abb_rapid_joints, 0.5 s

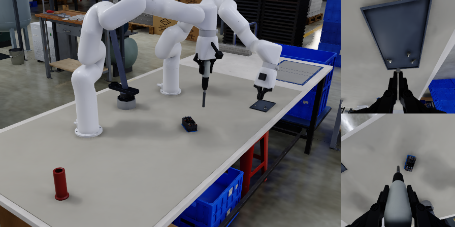R joints 25 14 24 91 -7 76 75, 444 57 289, 2 -1 -100, -42 -91 0, 36. L joints -1 31 -20 104 32 61 46, 581 432 71, -4 -34 -94, 99 -11 0, 3. Camera 1234 -1352 788, -52 75 -41, 82 58 2
T_ROB_R: MoveAbsJ [25.1,13.9,23.7,90.9,-7.0,76.1,74.8], vmax, fine, tool0;
T_ROB_R: g_MoveTo 36.2;
T_ROB_L: MoveAbsJ [-0.8,30.6,-19.6,103.6,32.2,60.9,45.5], vmax, fine, tool0;
T_ROB_L: g_MoveTo 2.8;

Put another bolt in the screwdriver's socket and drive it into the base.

T_ROB_R: MoveAbsJ [25.1,13.9,23.8,90.7,-7.0,76.2,74.8], vmax, fine, tool0;
T_ROB_R: g_MoveTo 0.0;
T_ROB_L: MoveAbsJ [-1.3,29.7,-18.3,104.4,32.1,61.4,40.3], vmax, fine, tool0;
T_ROB_L: g_MoveTo 0.0;
